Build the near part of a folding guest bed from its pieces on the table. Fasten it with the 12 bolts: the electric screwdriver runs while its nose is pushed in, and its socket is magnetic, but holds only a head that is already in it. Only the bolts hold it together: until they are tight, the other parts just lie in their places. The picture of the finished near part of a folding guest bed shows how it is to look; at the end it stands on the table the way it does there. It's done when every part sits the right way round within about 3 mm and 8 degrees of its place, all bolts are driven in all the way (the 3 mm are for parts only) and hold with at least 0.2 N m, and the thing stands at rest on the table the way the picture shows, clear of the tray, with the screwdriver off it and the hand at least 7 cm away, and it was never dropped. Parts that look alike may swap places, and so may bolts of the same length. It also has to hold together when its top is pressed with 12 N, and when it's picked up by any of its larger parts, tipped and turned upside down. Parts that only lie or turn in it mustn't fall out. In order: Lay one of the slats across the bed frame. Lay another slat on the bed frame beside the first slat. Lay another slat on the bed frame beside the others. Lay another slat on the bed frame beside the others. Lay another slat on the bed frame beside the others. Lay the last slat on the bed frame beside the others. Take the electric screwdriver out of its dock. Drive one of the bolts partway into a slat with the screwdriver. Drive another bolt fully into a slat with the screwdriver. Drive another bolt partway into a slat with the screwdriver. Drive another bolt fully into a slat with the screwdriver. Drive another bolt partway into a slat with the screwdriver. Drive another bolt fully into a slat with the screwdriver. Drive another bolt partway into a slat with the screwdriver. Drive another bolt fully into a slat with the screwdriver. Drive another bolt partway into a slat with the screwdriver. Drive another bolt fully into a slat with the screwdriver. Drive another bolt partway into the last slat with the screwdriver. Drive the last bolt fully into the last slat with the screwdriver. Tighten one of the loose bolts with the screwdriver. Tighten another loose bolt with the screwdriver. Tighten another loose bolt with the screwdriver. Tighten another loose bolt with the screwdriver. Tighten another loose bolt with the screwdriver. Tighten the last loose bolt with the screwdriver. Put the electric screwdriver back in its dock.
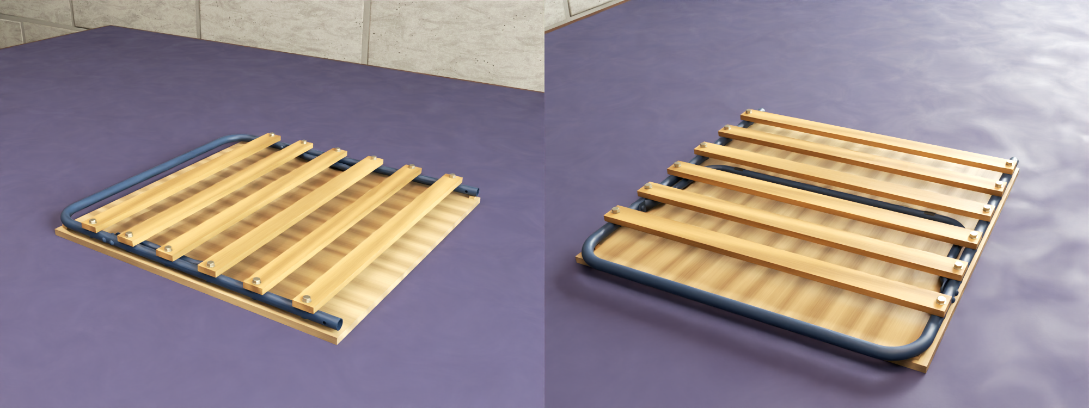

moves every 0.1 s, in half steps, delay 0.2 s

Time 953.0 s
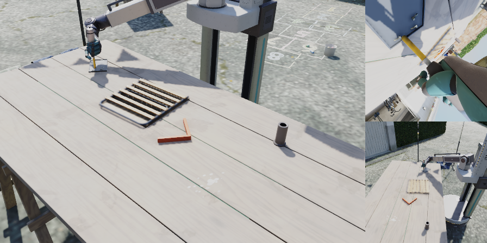C534 R380684672455513412586532460000t536565602i519531573m506529574r492526569l479527570e404657728

hold
hold
hold
Rt498504497
hold
Rm501499499
hold
hold
hold
Rm500500499
Rt498503499
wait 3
R499498497501498498500
R497498490501496498500
R496500488501496498500m499501499
R496504492
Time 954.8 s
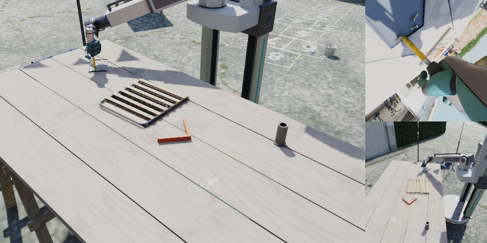C534 R380684672455513412586531461000t536565602i519531573m506528574r492526569l479527570e403657728

R499506497501498498500
R501506498
R500504500i500498491m500500499
R500502500
hold
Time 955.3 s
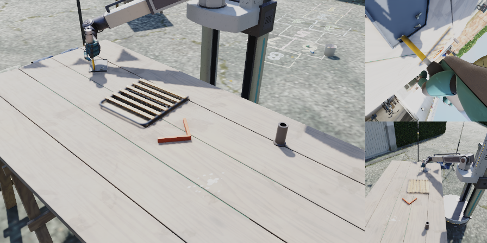C534 R380686670457513411587530462000t536565602i519531573m505529574r492526569l479527570e401658727

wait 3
Rm501499499
hold
Ri501499491
hold
hold
R496500505500508500500m500500499
R492500510500516500500
R490500518500522500500
R486500521502526501500
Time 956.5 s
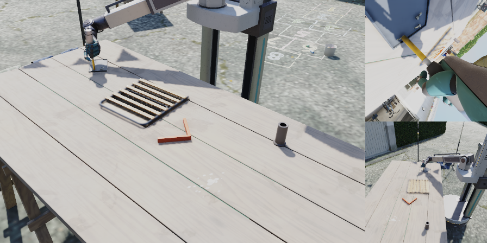C534 R379686671455513412587530460000t536565602i519531573m506528574r492526569l479527570e402659727

R488500523502528501500
R487500525500528500500
R486500529500528500500
R486500529502528501500i501500492m500501499
R486500529502526501500
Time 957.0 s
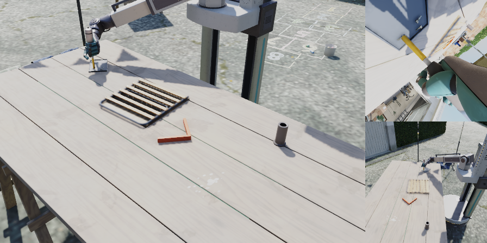C534 R375686677436513424576530442000t536565602i519531573m506528574r492526569l479527570e410658731

R485500531500526500500
R486500533500528500500
R486500533502528501500m499500499
R489500532502528501500
R489500532500528500500
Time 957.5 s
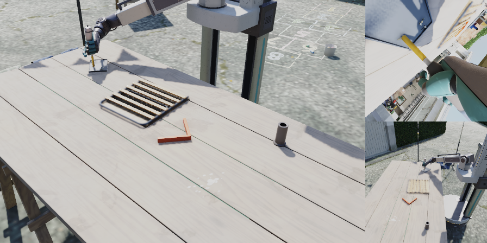C534 R371686686420513442559530425000t536565602i519532574m506529574r492526569l479527570e418658735

R489500532500528500500
R488500534502528501500
R488500534502526501500
R489500532502526501500m501499499
R490500530502526501500t499504498
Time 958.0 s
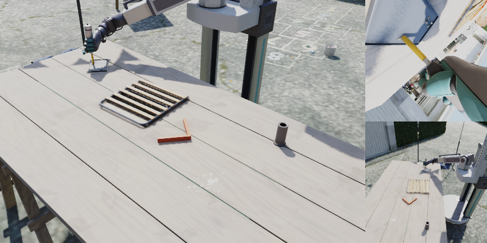C534 R367686696408513463539531413000t536565602i519532574m505529574r492526569l479527570e425657737

R492500529502524501500
R492500529500524500500
R493500527500522500500
R493500525500520500500i501499492
R494500523502518501500
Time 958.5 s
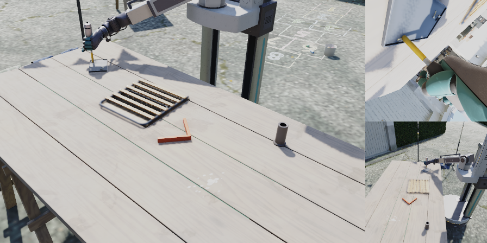C534 R364686705402513485519531407000t536565602i519532573m506528574r492526569l479527570e431657737

R495500520502518501500
R497502516500516500500m500500498
R497502508
R496500499t498504497
R498500499
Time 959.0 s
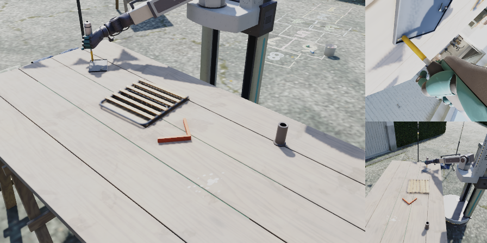C534 R363686711401513501503531405000t537565602i519532573m506528574r492526569l479527570e434657736

R502500505502500501500
R503500503m500501499
R499500497
hold
Rt498503499
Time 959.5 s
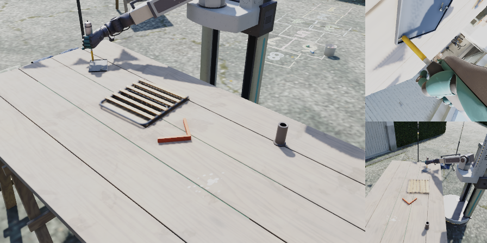C534 R363686712401513502502531405000t536566601i519532573m506529574r492526569l479527570e435657737

Rm499500499
hold
hold
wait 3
Rm501499499
hold
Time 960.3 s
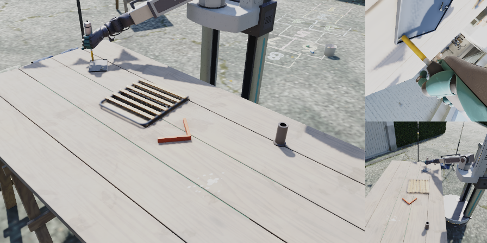C534 R363686712401513502502531405000t536565601i519532573m505529574r492526569l479527570e434657736

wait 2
Rm500500499
Rt497503498
R499488496502498501500
R501476492506494500500
R501468484512486502500
R504468476518478504500t498503499
R508470471522472503500
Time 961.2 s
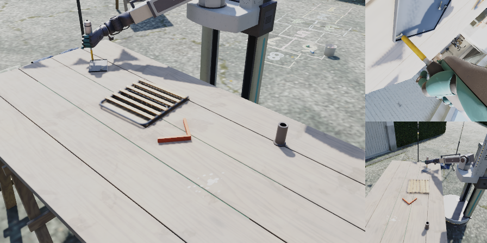C534 R363684711401512500504533406000t536565601i519532573m506528574r492526569l479527570e434654736

R510474470525472502500m500501499
R510478470525470502500
R512484470525470502500
R514488473525470502500i500498492
R517494474525470502500
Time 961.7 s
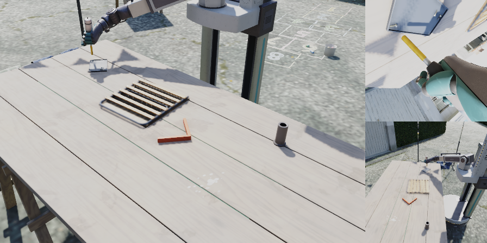C534 R366677704403510479523551417000t536565602i519532573m506529574r492526569l479527570e432646735

R519498475525470502500m499500499
R519502477525470502500
R520506479525470502500
R520510479525470502500i501499492
R522512480525470502500
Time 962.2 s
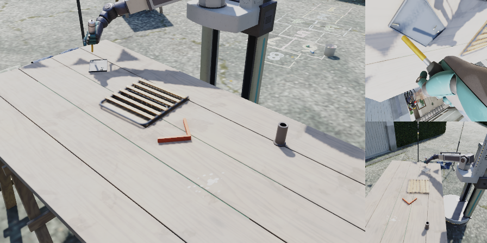C534 R371676696411513456540569440000t536565602i519531574m505529574r492526569l479527570e429640733

R524514481527470503500
R525520483527470503500m501499499
R525524488525470502500
R527528490525472502500
R527530490527472501500
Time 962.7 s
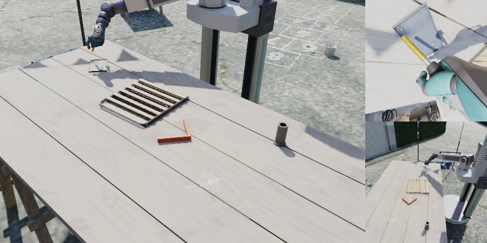C534 R378680691425522438549582469000t536565602i519531574m505529574r492526569l479527570e428638730

R528534493527470501500t499504498
R526536498527470503500m500500498
R527540501525470502500
R527542501525472502500
R523542500525474502500
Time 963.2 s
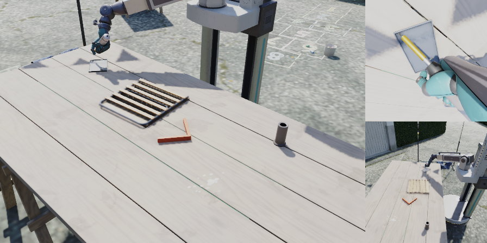C534 R386689689442534426549587502000t536565602i519531574m506528574r492526569l479527570e427640726

R519538500521478501500
R512530502515484499500
R508518501511490499500
R506510500509494499500m500501499
R504506499507496498500
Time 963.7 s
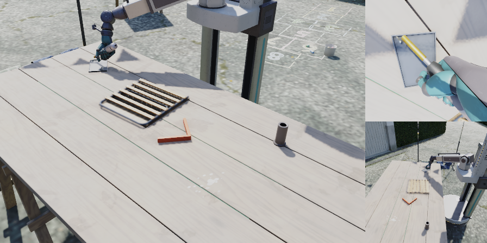C534 R392700690457546422543586527000t536565602i519531574m506529574r492526569l479527570e428644722

Ri501500492
R501500498
hold
hold
hold
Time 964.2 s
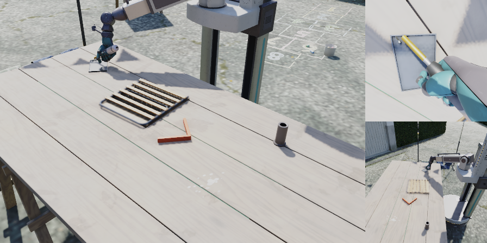C534 R393702690460549423542585532000t536565602i519532573m506529574r492526569l479527570e428645721

Rm499500499
hold
hold
Rm500499499
Ri501499492
Rt498505497
hold
Rm501500499
hold
Rt498504498
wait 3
Rr499503484
hold
hold
Rt497504498
Rm499501498
Rr500503484
hold
hold
R498492499499502497500
R494482500493506495500i500499492
R487468500487512494500
R484454499482518492500m501500499
R479448499477522488500
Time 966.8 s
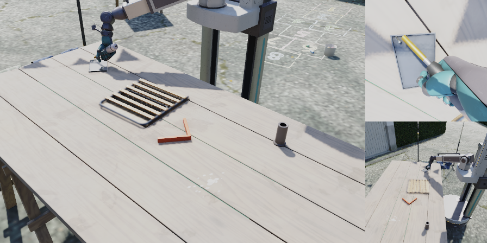C534 R392700690458547422544585528000t536565602i519532573m505529574r492526569l479527570e427644721

R477448500475524487500
R474450502474524489500t498503498
R475456504474524489500i501499492m500499499
R477462507472524488500
R476466509472524488500
